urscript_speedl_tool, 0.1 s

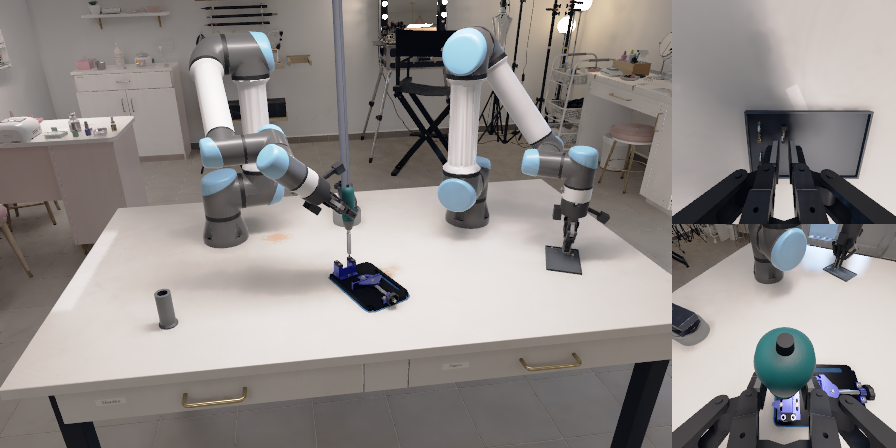R 11 576 1272, 63 67 39, 53 0 -85, 35. L 677 743 1355, 1 100 0, -32 0 -95, 10. Camera 785, -1 44 90, 100 3 0

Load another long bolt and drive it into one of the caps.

speedl(in_tool([-0.007, 0.001, 0.007, 0.00, 0.00, 0.00]), a=5) # right
rq_move(180) # right
speedl(in_tool([0.000, 0.000, 0.000, 0.00, 0.00, 0.00]), a=5) # left
rq_move(225) # left
